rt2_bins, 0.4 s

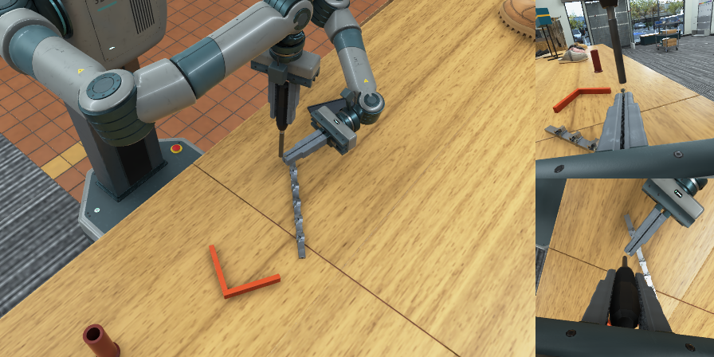R 594 32 267, -1 0 -100, 97 25 -1, 28. L 600 55 102, -26 -96 -12, -97 26 0, 2. Base. Camera 1058 -569 1020, -39 47 -79, 76 65 0

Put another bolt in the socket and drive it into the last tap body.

0 128 128 128 128 128 128 216 127 123 129 125 130 128 255 128 128 128
